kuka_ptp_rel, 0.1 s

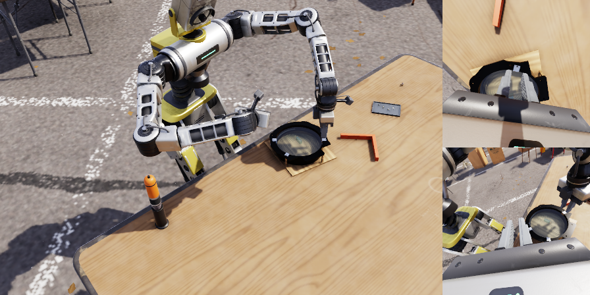R joints 81 47 -78 97 -38 71 -70, 395 -54 264, -36 81 -46, 92 39 -3, 12. L joints 102 24 -124 75 -72 66 -97, 531 161 92, 1 1 -100, 62 -79 -1, 22. Torso joints 370. Base. Camera 1128 -946 1188, -53 50 -68, 74 67 -8

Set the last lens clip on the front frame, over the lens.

R: PTP_REL {A1 0.06, A2 -0.37, A3 -0.03, A4 -0.29, A5 -0.01, A6 0.20, A7 -0.06}
L: PTP_REL {A1 0.02, A2 0.28, A3 -0.04, A4 0.14, A5 -0.06, A6 -0.04, A7 -0.13}
SET_base({forward 0.0, left 0.0, turn_left 0.25})
